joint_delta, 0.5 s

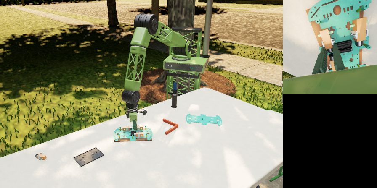R joints 8 63 96 11 25 50, 886 -100 789, -3 8 -100, 92 39 0, 18. Torso joints 786. Base. Camera 2097 457 1641, -84 -35 -41, -38 93 -2

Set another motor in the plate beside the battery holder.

R493496513442468560490 B500500500
